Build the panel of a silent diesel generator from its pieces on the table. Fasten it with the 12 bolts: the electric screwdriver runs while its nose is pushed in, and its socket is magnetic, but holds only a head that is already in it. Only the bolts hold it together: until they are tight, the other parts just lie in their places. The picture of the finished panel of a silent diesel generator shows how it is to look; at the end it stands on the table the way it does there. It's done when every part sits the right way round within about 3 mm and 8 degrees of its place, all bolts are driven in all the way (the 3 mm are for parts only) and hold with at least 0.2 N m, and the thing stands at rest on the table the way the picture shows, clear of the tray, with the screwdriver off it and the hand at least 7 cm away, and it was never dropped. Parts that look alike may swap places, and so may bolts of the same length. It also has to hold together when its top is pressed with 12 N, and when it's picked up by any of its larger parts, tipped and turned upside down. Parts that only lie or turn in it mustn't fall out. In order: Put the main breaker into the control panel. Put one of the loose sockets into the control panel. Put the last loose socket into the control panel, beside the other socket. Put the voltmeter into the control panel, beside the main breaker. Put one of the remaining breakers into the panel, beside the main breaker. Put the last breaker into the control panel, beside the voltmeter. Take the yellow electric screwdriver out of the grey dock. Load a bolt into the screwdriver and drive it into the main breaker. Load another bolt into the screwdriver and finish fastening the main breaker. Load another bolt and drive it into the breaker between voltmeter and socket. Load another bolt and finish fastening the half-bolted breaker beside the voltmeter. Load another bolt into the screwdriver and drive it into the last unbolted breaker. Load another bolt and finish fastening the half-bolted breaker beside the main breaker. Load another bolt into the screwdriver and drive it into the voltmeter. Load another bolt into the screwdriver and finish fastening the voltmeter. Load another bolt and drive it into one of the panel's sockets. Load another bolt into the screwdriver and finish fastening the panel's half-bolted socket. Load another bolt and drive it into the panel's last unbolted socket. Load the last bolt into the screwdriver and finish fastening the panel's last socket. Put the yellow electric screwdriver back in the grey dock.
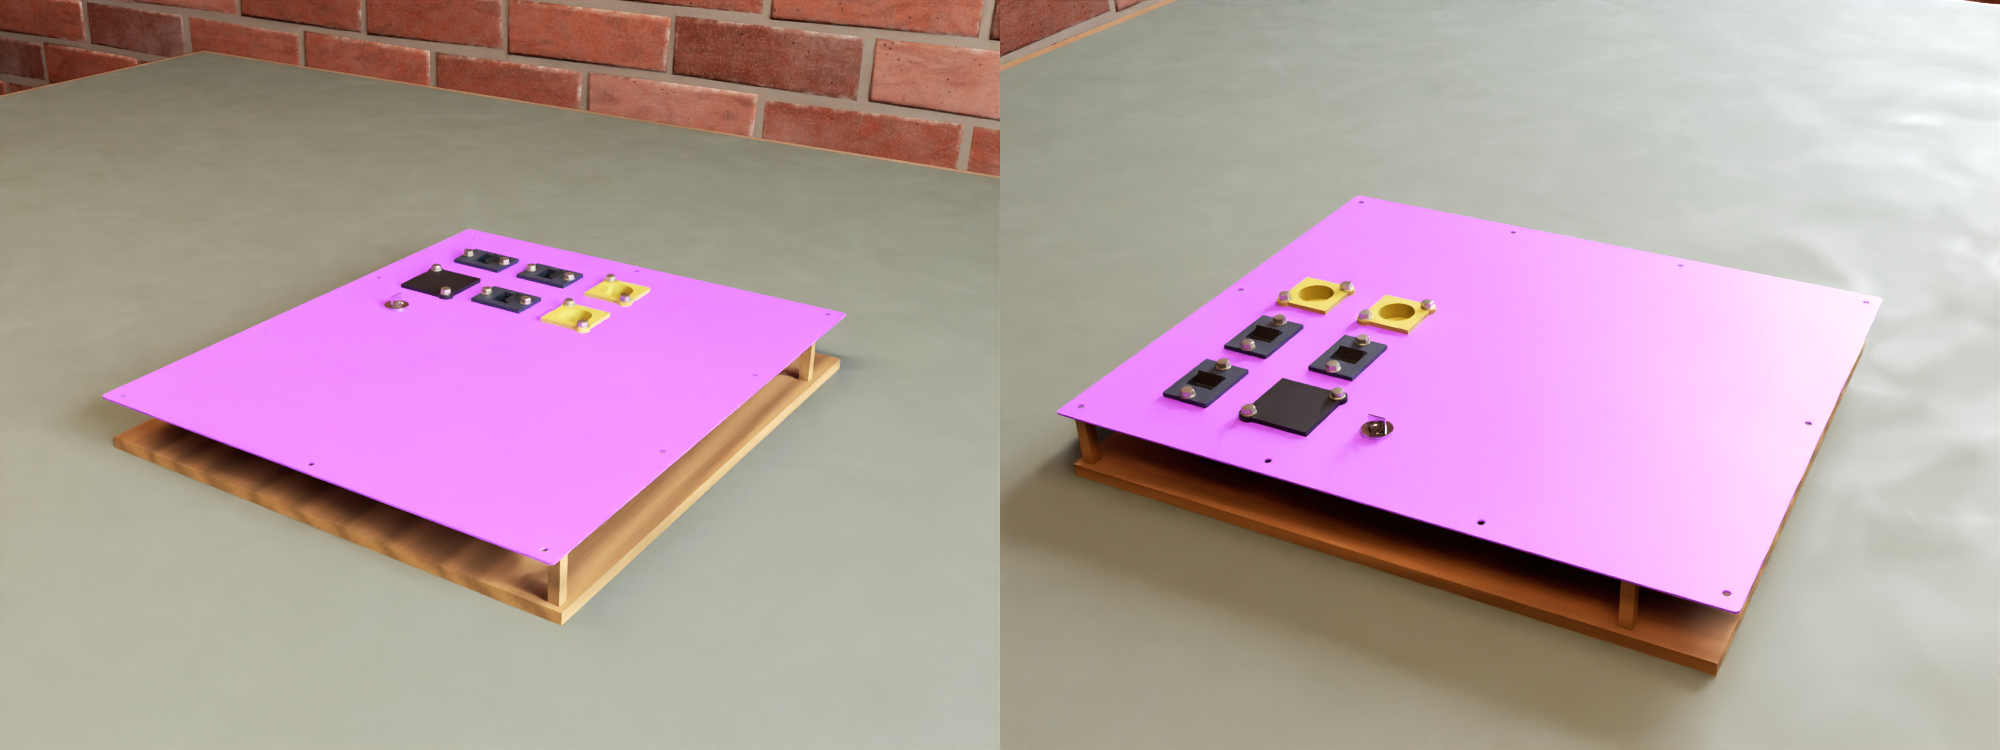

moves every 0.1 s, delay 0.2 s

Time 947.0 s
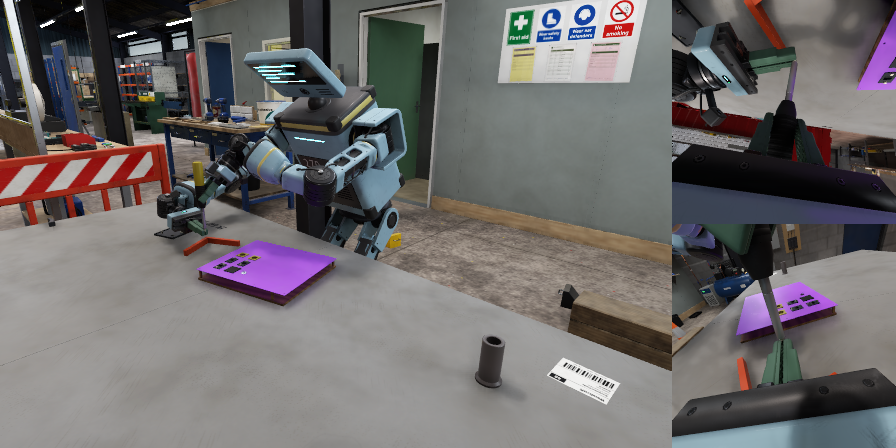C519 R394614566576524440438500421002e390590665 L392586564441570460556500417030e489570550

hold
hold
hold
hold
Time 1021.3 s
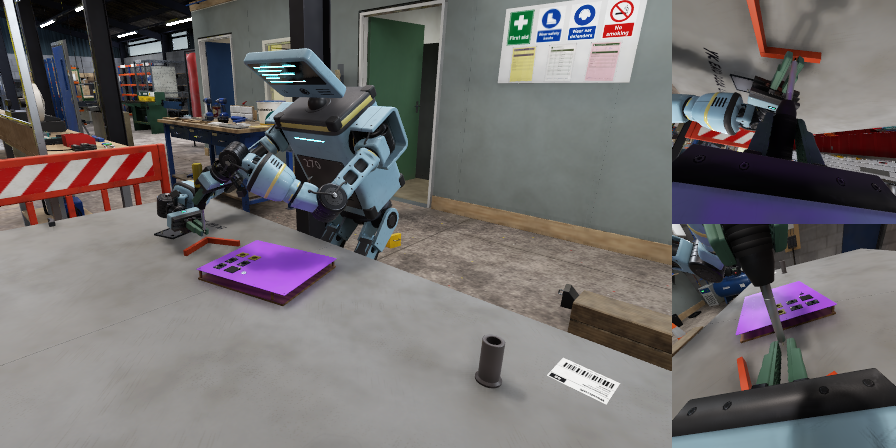C519 R394614566576525440438500422010e390590665 L392586566436570532455500411030e495584552

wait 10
R498499502 L500498500
R495498504 L501497500
R490496508 L502495497500499501500
R486495512 L505495492500498501500
R483495515504501499500 L509497483500496500500
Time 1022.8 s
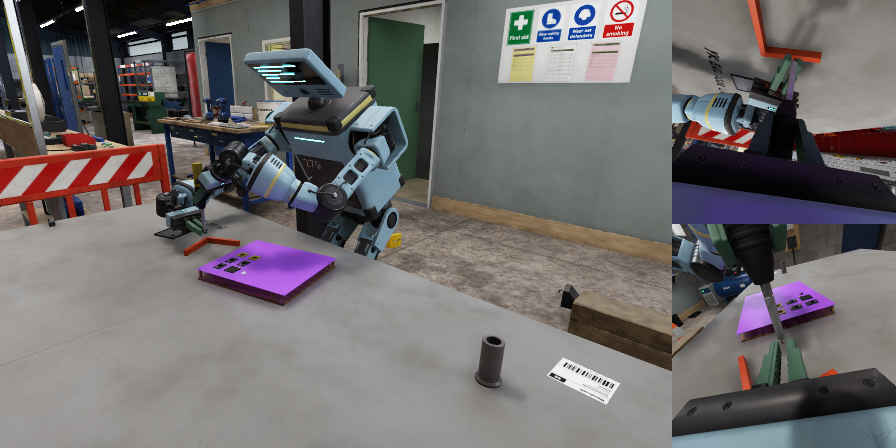C519 R392613567576525440438500422010e390589666 L392586566436569532455500410030e495584552

R482496516509502497500 L513498475500494500500
R484499516515503496500 L518500467500492500500
R487501515521505495500 L521503461500490500500
R490502515526507494500 L522505458500489500500
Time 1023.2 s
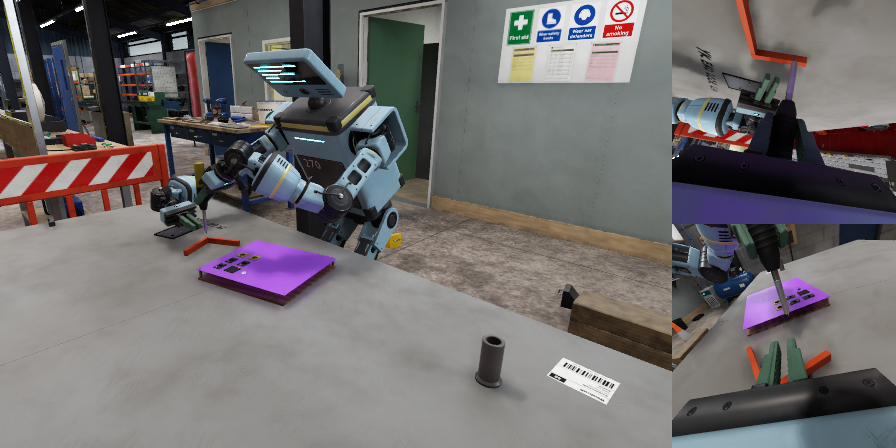C519 R385611573575527440437506423010e386587670 L395585559434569528461500408030e499584550

R491503515529509494500 L522505457500489500500
R491503515529510494500 L522506458500489500500
R491503515529512494500 L523505458500489500500
R491502515529514495500 L524504460500489500500
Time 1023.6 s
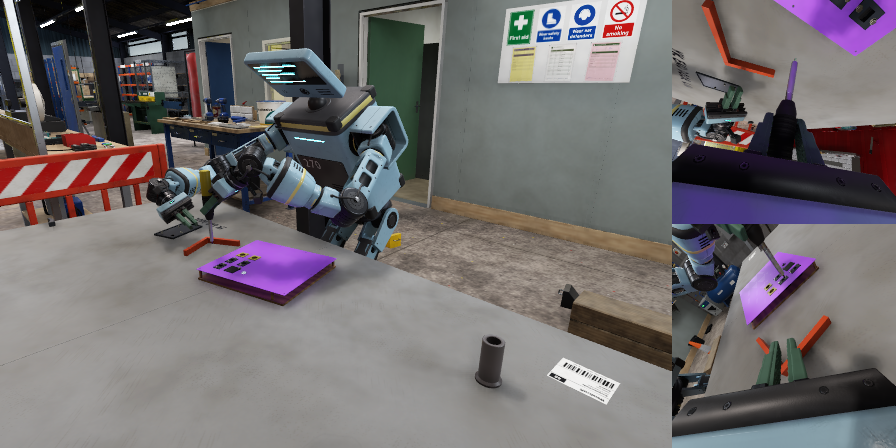C519 R380612580572545447430543442010e381583675 L406587539430569516478500402030e510586545

R490502515529515496503 L523504461500490500500
R490503515528517496500 L521505464500491500500
R491503515526518497497 L517507470500492500500
R490503515525520498500 L512506478499494500500
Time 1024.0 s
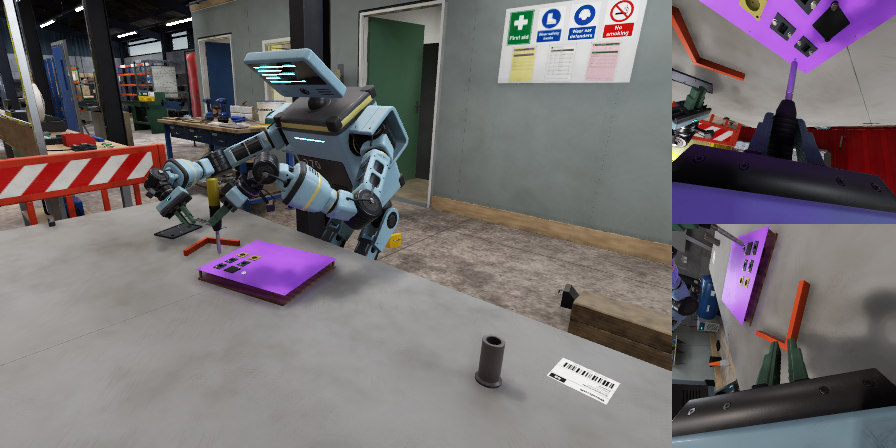C519 R376613587565562455426565483013e377577679 L416590521428569504494500400030e520587542

R490502515525521498500 L507506487499496500500
R490502515524522498500 L504505493
R489502515523523499500 L502504497
R489503515522525499500 L500501500
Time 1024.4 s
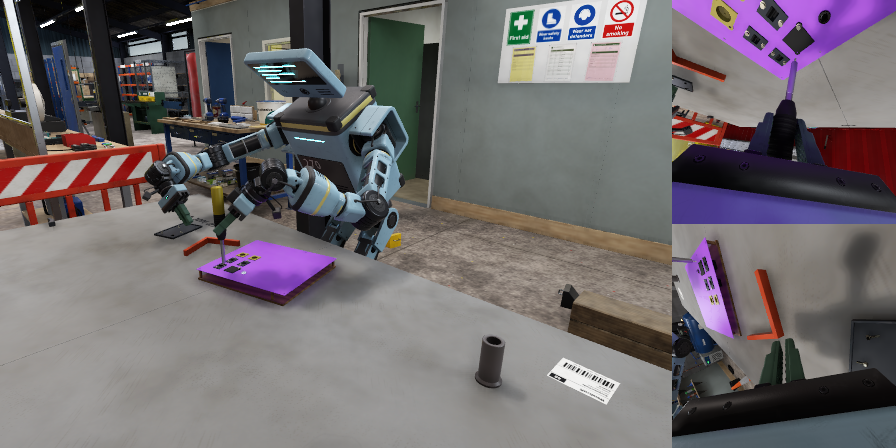C519 R372614593556574462429566526006e374572683 L421592513428569498502500400030e524587541

R490502515521525500500
R490502515520526501500
R489501514519527501500
R490501514517528501500
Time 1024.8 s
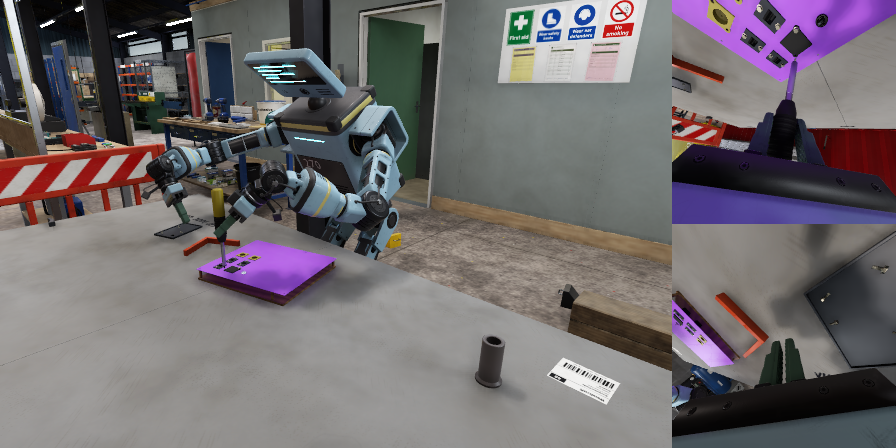C519 R367615600542586472451548573006e371568687 L421594512428569498502500400030e525588541

R490501514516528502500
R490502514515528503500
R490501514514529503500
R490500515513530503500
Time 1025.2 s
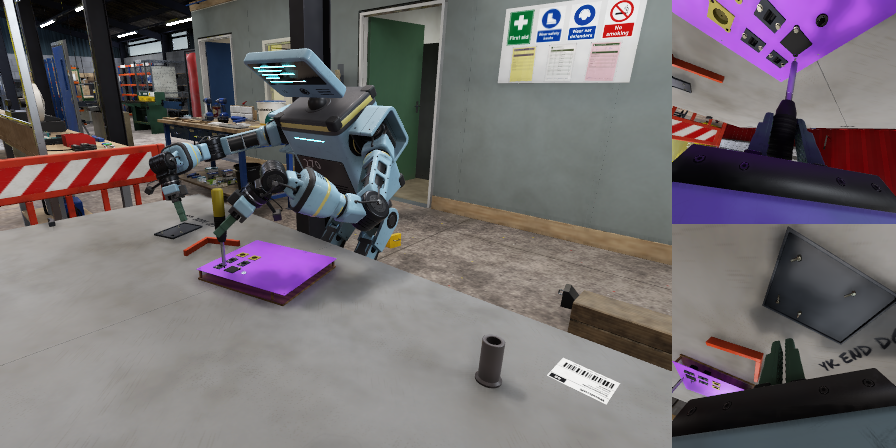C519 R362616606529593480488524596006e370564690 L421594512428569498502500400030e525588541

R490501515512530504500
R490501513511530504500
R490500514510531504500
R490500514509531505500
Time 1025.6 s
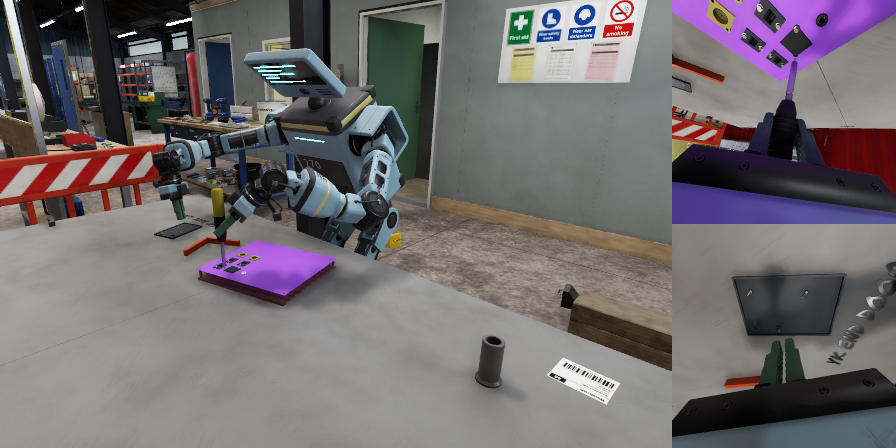C519 R358616612516598488532507595006e369561693 L421594512428569498502500400030e525588541

R490501513508530506500
R492504512507527505500e499495503
R493507511505522504500
R495510507503515503500
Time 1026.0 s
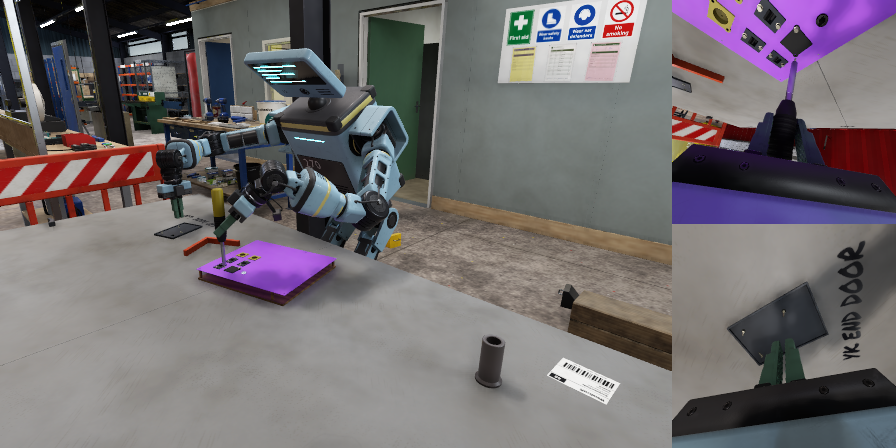C519 R354617617506600495567500574006e368560695 L421594512428569498502500400030e525588541

R497512505502510502500
R499510502
R500508501
R501504500500500500500
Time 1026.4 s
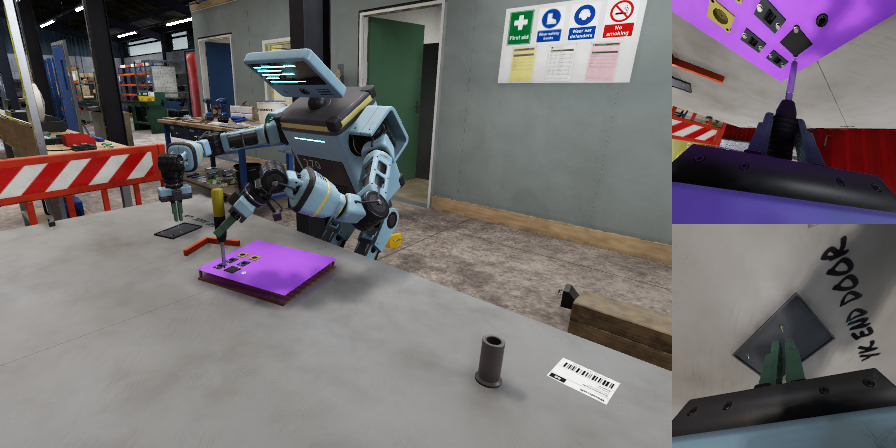C519 R351621621500600500584500554006e368560696 L421594512428569498502500400030e525588541

R500502500
R500500500
hold
hold
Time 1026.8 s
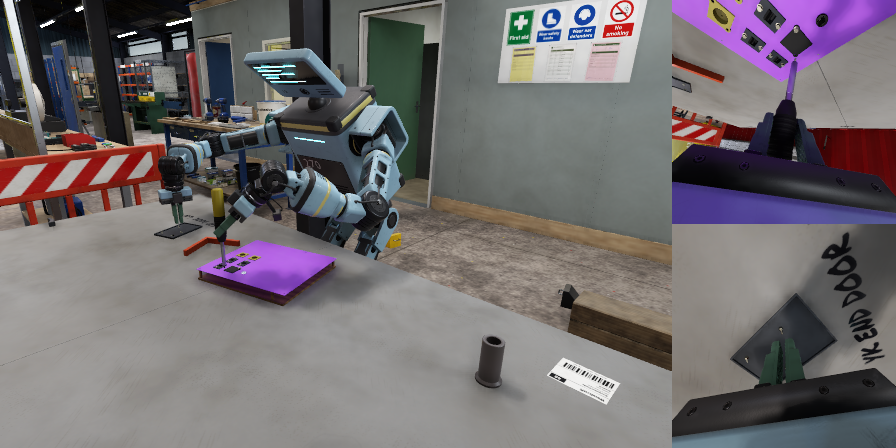C519 R352623621500600500584500554006e368561696 L421594512428569498502500400030e525588541

R500500500
hold
hold
hold
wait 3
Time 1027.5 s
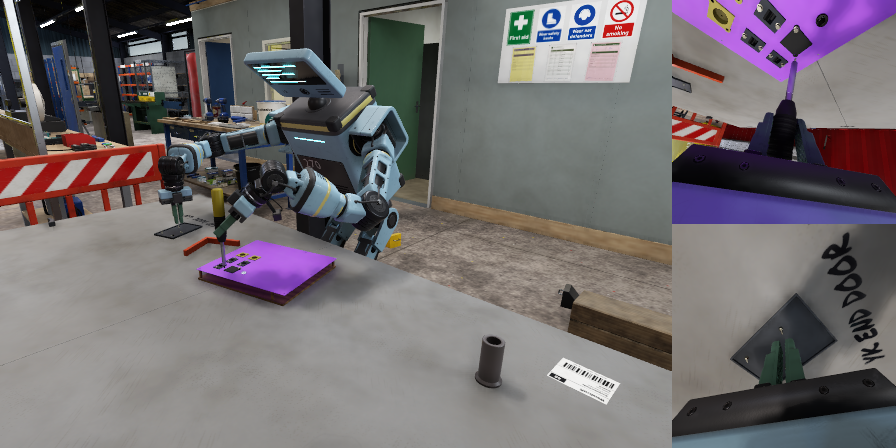C519 R352623621500600500584500554006e368561696 L421594512428569498502500400030e525588541

hold
hold
hold
hold
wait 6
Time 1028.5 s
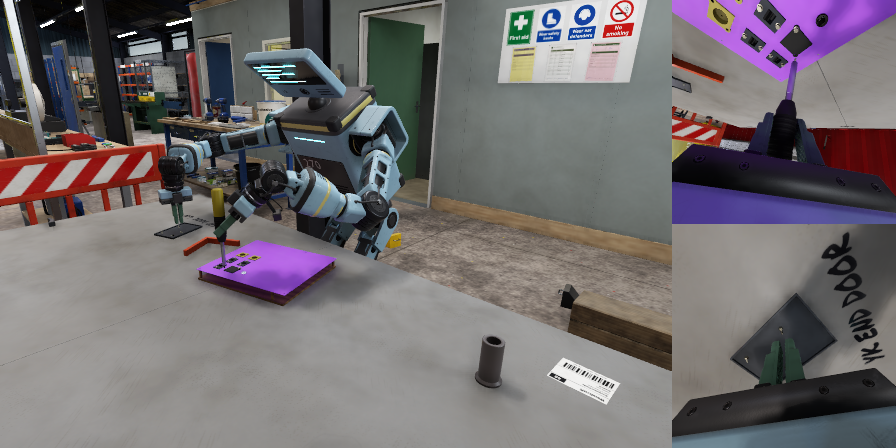C519 R352623621500600500584500554006e368561696 L421594512428569498502500400030e525588541

hold
hold
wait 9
L500500500
L500502501
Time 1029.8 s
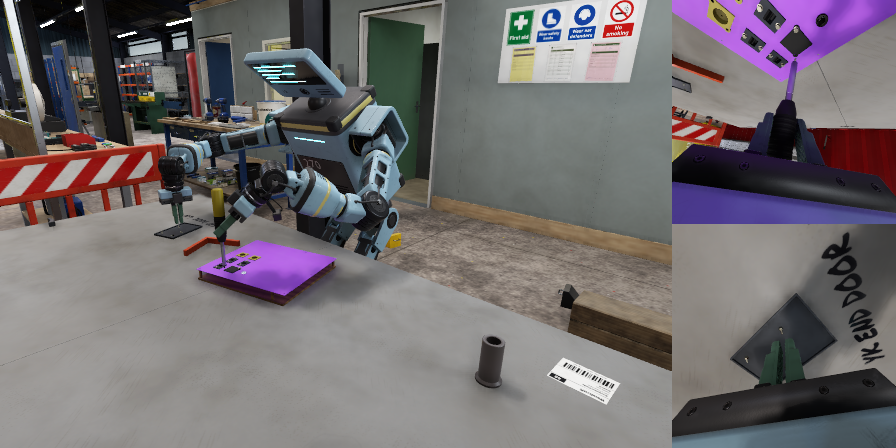C519 R352623621500600500584500554006e368561696 L421594512428569498502500400030e525588541

L500504501
L500503501
L500503501
L501503501
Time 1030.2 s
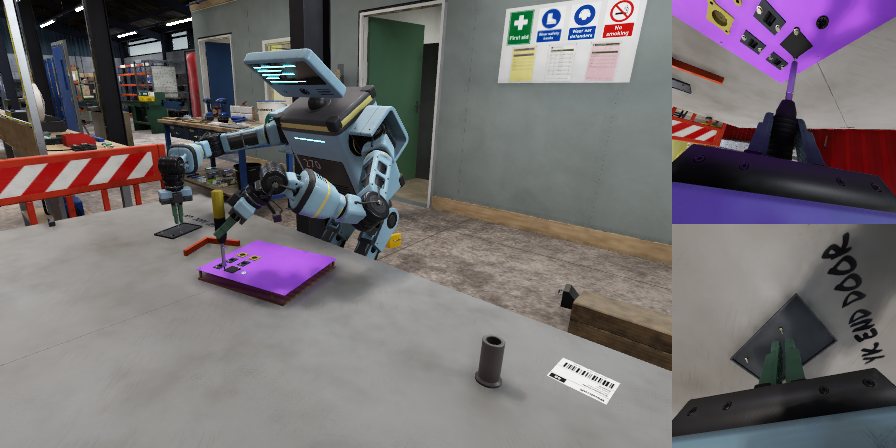C519 R352623621500600500584500554006e368561696 L421595512428569498502500400030e525588542

L501504500
L500499500
L500499500
hold
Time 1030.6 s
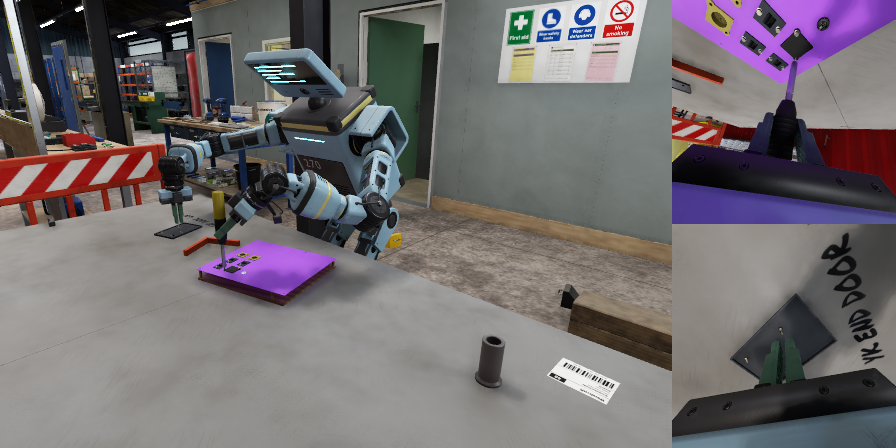C519 R352623621500600500584500554006e368561696 L421595513427569498502499400030e526589542

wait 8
L501500499
hold
L500500499
hold
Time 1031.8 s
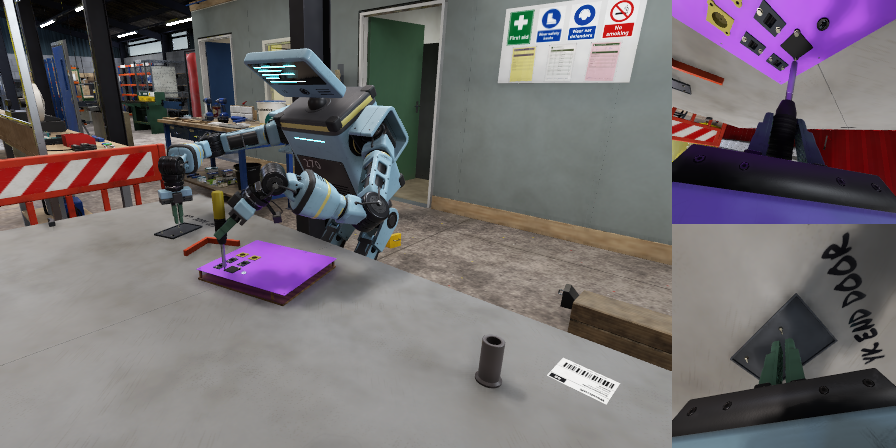C519 R352623621500600500584500554006e368561696 L421595513428569498502500400030e525588542

L500499499
L501500499
L502500500
hold
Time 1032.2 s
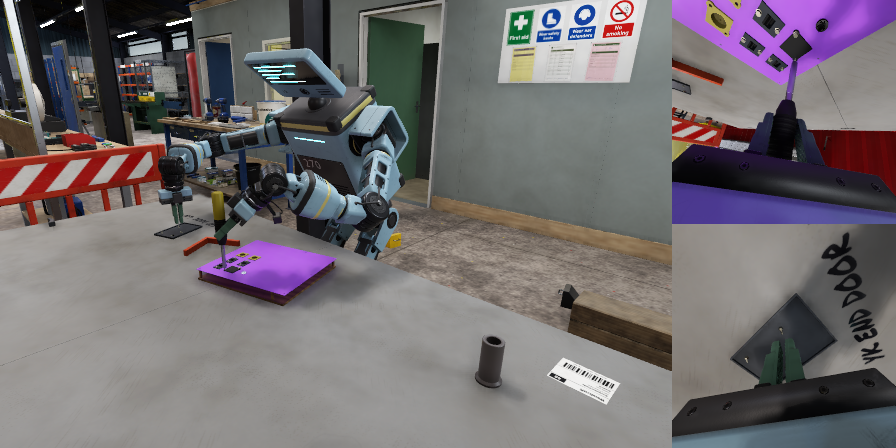C519 R352623621500600500584500554006e368561696 L421596512428570499502500400030e525588542

L500500501
L500501501
L499501501
L499500500
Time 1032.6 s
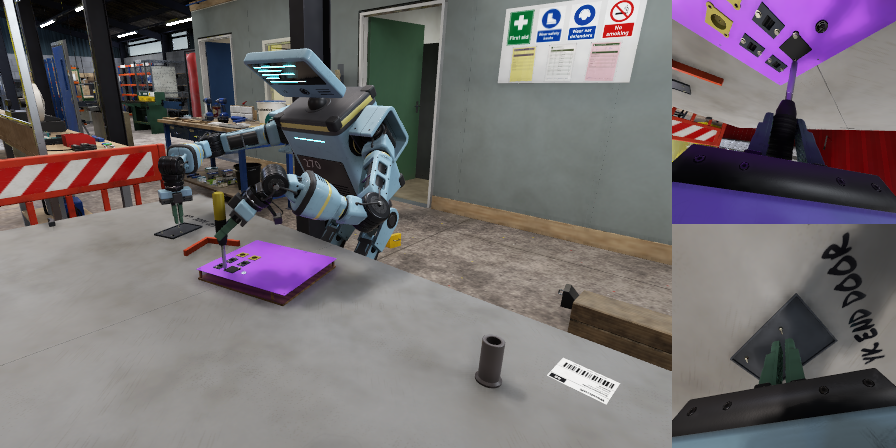C519 R352623621500600500584500554006e368561696 L421596512428569498502500400030e526589542

L499500499
L500500499
L501500500
hold
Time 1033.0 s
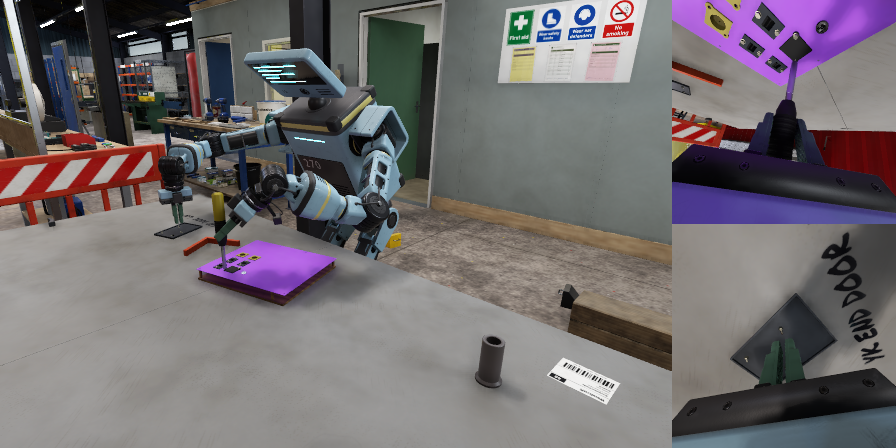C519 R352623621500600500584500554006e368561696 L421597512428570498502500400030e525589542

hold
hold
hold
Le498503502
hold
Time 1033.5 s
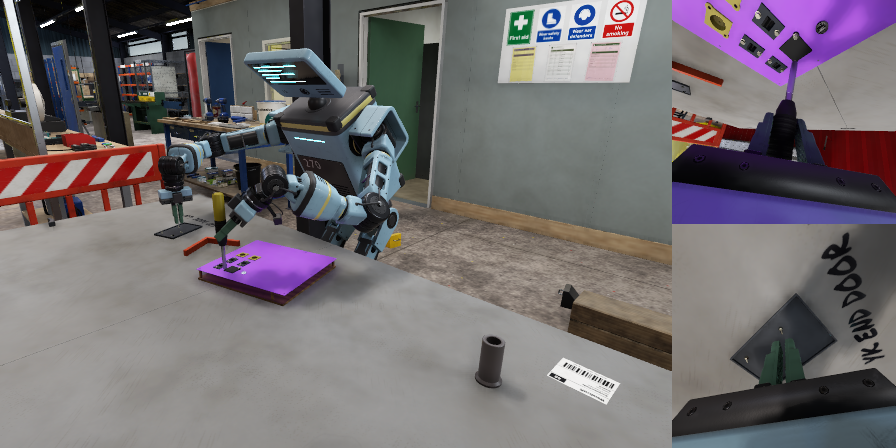C519 R352623621500600500584500554006e368561696 L421597512428569498502500400030e526589542

hold
hold
hold
hold
R500501500 L500501500
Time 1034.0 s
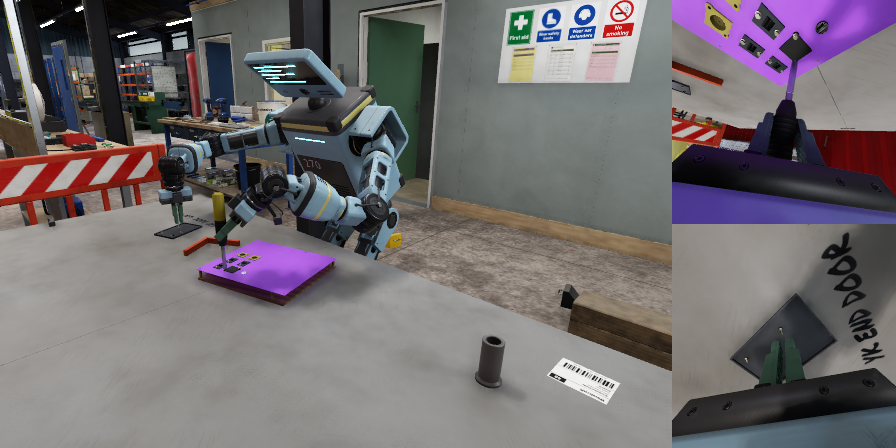C519 R352623621500600500584500554006e368561696 L421597512428569498502500400030e525590543

R499503501 L501502500
R499505502 L501504499
R499507502 L501505499
R498508502 L500505500
R498508501 L500505500
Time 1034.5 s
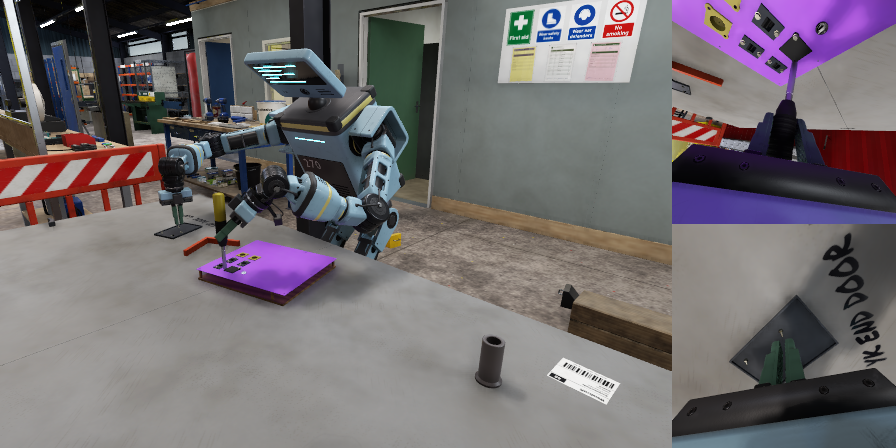C519 R351624621500600500584500554006e368561696 L421597512427569498502500400030e525590543

R499507500 L500505500
R500505499
R500504500
R500504500 L500505499
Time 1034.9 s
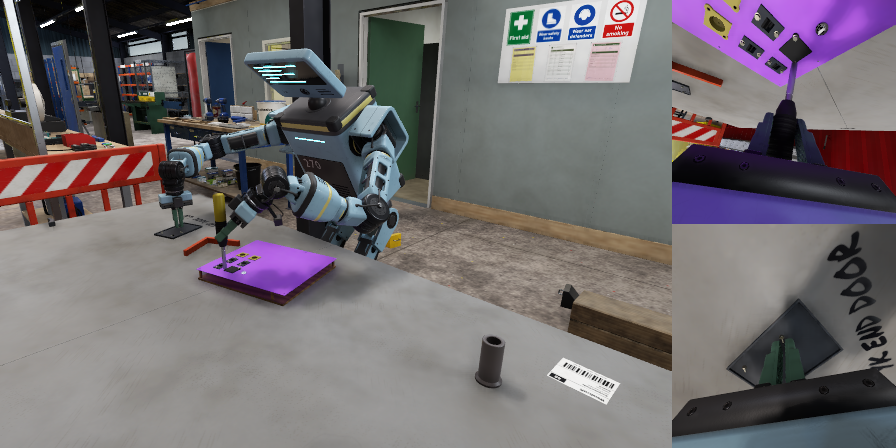C519 R351628622500600500584500554006e369563696 L421597513427569498502499400030e526590543

hold
R500502499
L500505499
hold
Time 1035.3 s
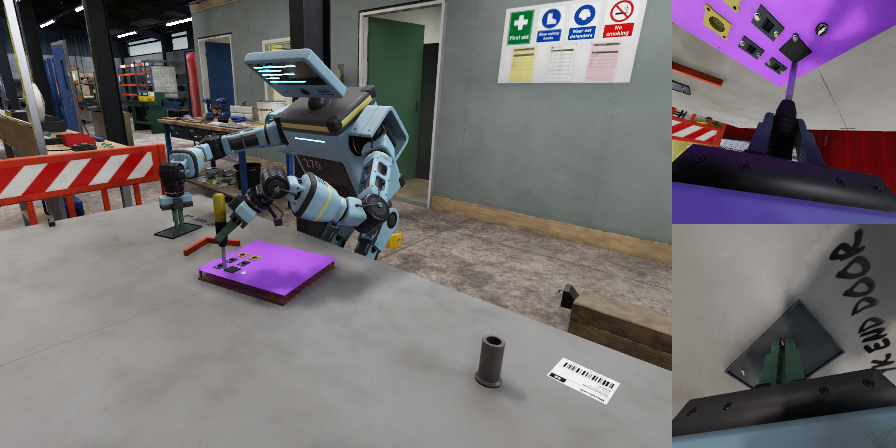C519 R351629622500600500584500554006e369563696 L421597512428569498502500400030e525590543

R500501500500500500494
hold
hold
hold
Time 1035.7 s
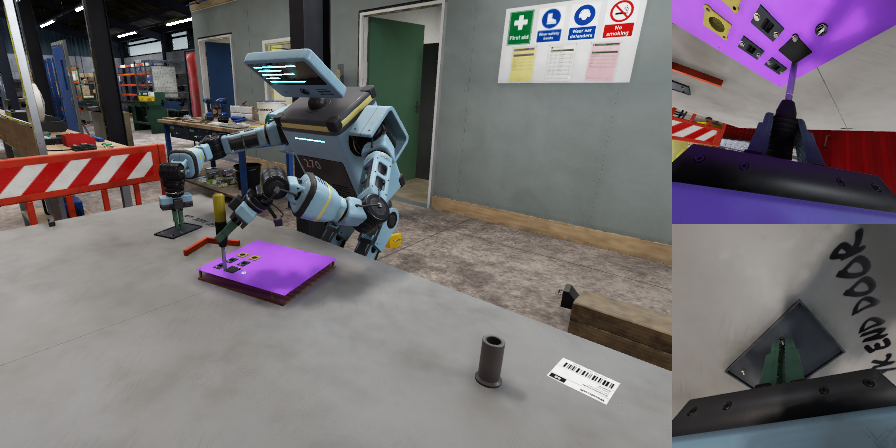C519 R351629622500600500584500554005e369563696 L421597512428569498502500400030e525590543

hold
L500505500
hold
hold
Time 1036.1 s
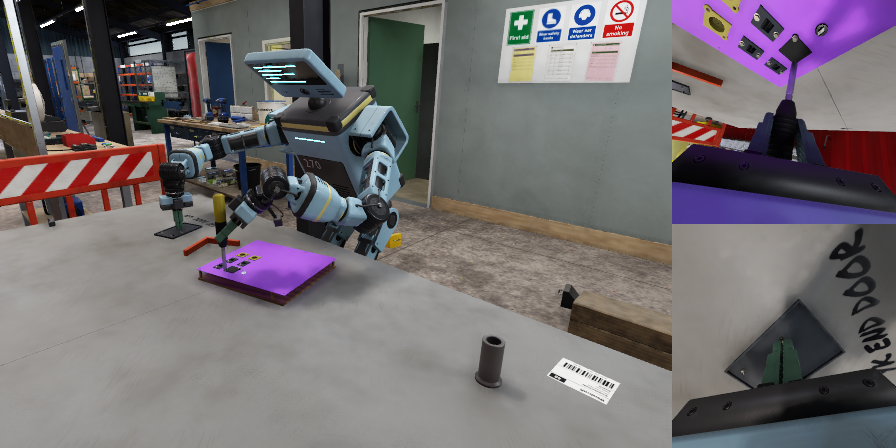C519 R351629622500600500584500554002e369563696 L421597512427569498502500400030e525590543

hold
hold
L500505500
hold
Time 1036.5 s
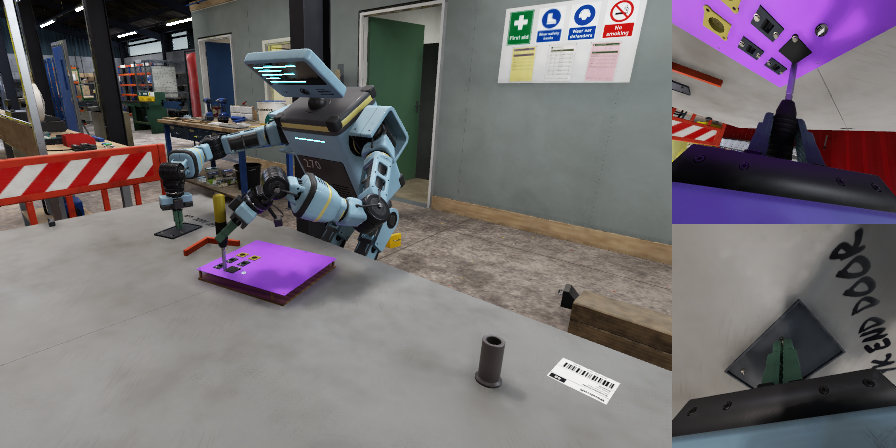C519 R351629622500600500584500554002e369563696 L421598512427569498502500400030e526590543

L500506500
hold
hold
hold
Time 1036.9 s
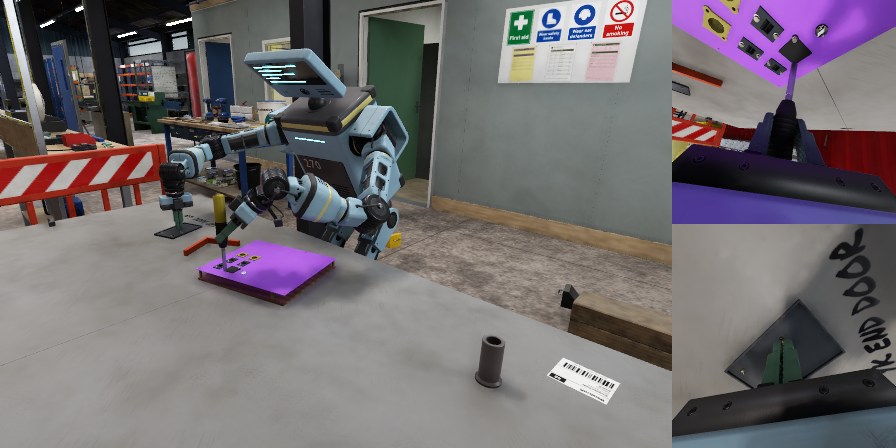C519 R351629622500600500584500554002e369563696 L421598512427569498502499400030e526591543

L500506499
hold
L500505500
hold
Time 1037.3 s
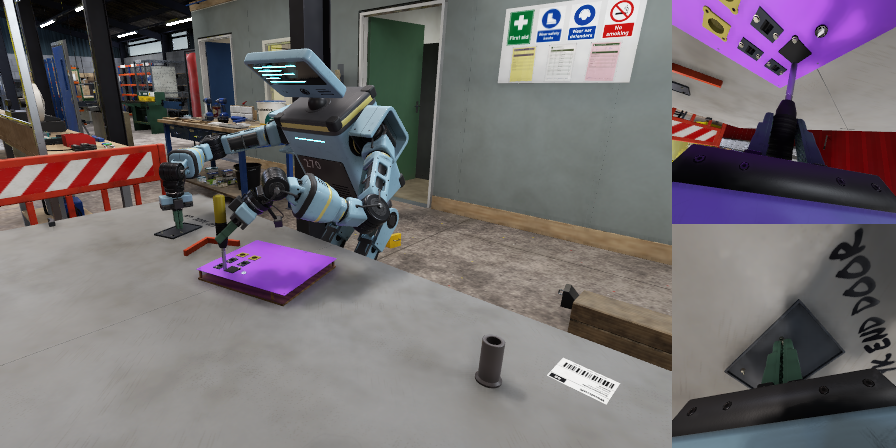C519 R351629622500600500584500554002e369563696 L421598512427569498502500400030e526591543

hold
hold
hold
hold
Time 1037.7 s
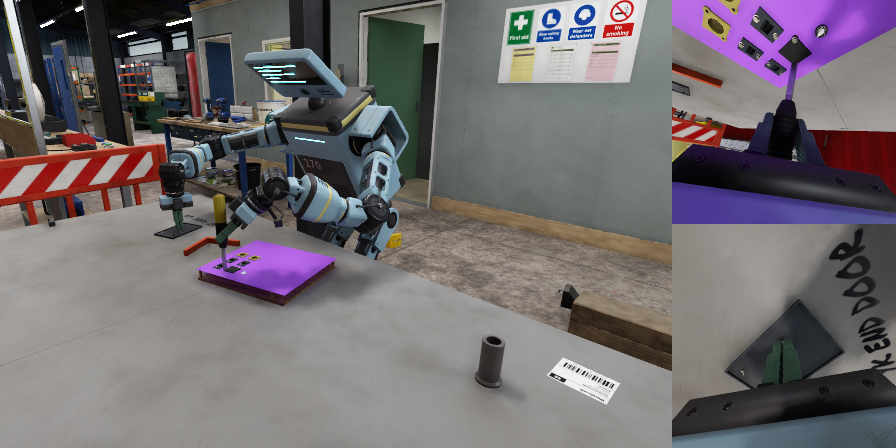C519 R351629622500600500584500554002e369563696 L421598512427569498502499400030e526591543

hold
hold
hold
hold
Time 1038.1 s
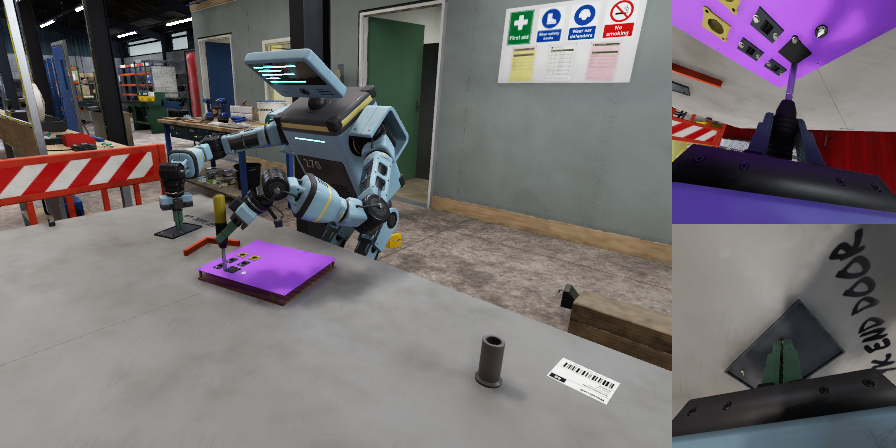C519 R351629622500600500584500554002e369563696 L421598512427569498502499400030e526591543

hold
L500505500
hold
hold
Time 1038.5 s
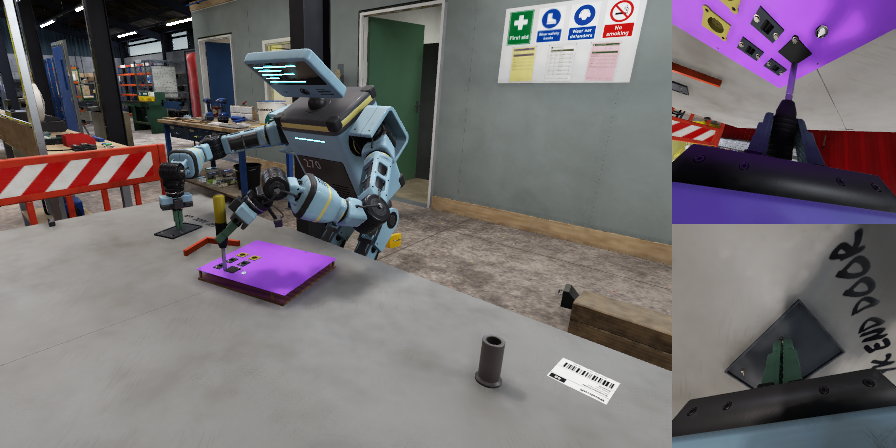C519 R351629622500600500584500554002e369563696 L421598512427569498503499400030e526591543

L499503500
L499500500
L499499500
L499500500
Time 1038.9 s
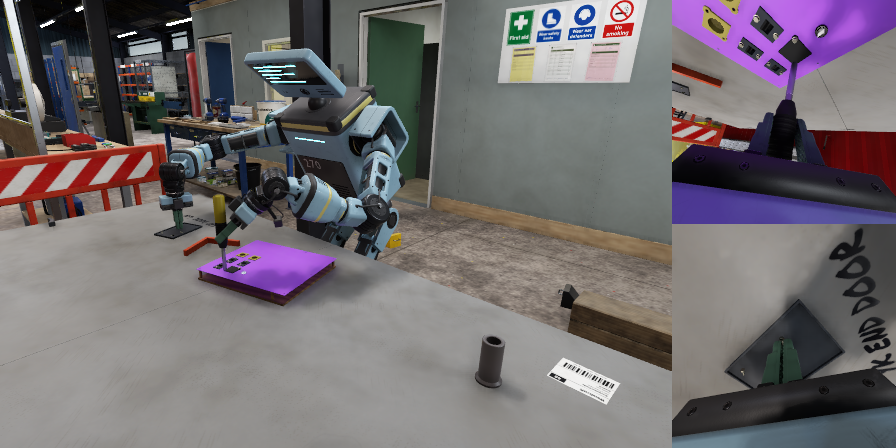C519 R351629622500600500584500554002e369563696 L421598512428569498502500400030e526591543

hold
hold
hold
hold
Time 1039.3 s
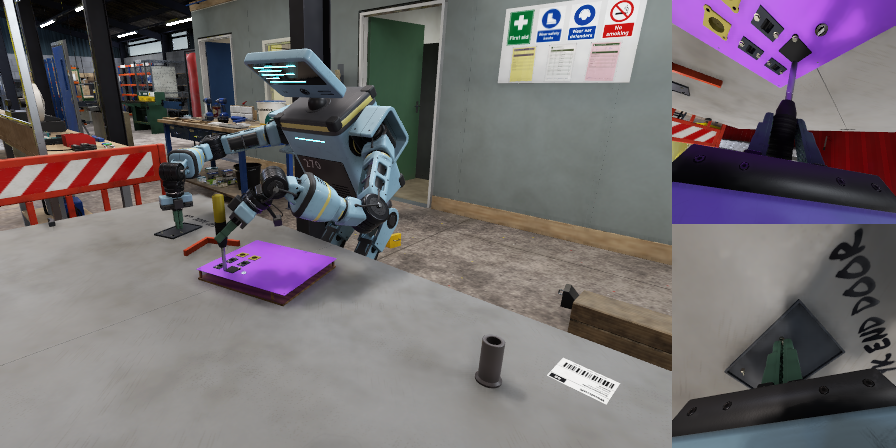C519 R351629622500600500584500554002e369563696 L421598512428569498502500400030e525590543

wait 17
R500499499 L500493500
R500496499 L499482501
R501490499500499500500 L497469502500499501500
R502486500499496499500 L495463504
